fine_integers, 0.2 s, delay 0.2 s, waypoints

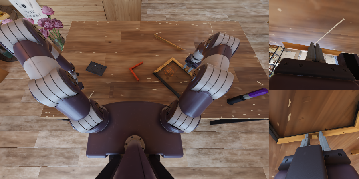R 467 -417 30, 0 0 -100, 77 64 0, 35. L 217 380 62, -47 5 -88, -10 -99 0, 7. Base. Head 0 68. Camera -1 -1 749, 37 0 -93, 0 -100 0
46661,-41653,3009,13301,28433,7,3452,21693,38026,6239,-30183,1509,7559,653,0,0,0,-9,11854

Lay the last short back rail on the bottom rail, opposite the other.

46743,-41662,3217,13295,28427,-6,3453,21712,38122,6439,-30186,1660,7526,0,-5,28,2,-4,11856
